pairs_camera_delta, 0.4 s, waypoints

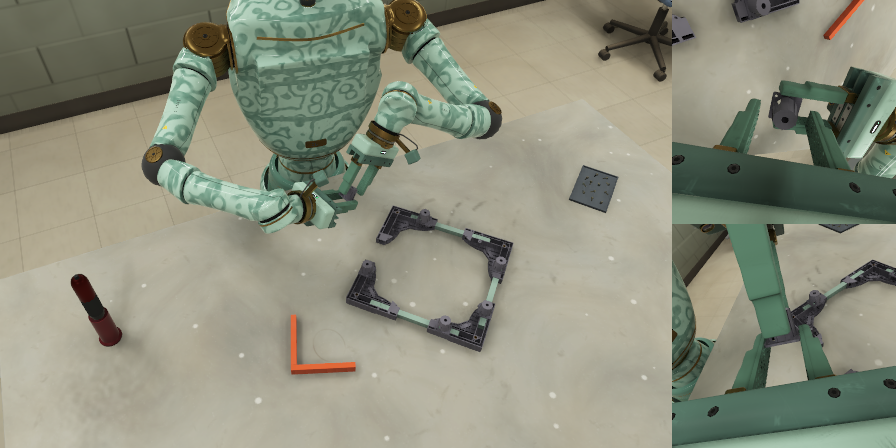R 22 -54 1270, 69 -13 71, 63 58 -51, 32. L 37 -78 1262, -45 82 37, -63 0 -78, 50. Base. Camera 1086, 0 -66 -75

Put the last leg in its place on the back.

R: position x=+0 y=+0 z=+0 grip=-10 | L: position x=-1 y=+2 z=+1 rotation rx=-0.1 ry=+0.0 rz=-0.1 | base forward=+0 left=+0 turn_left=+0.0
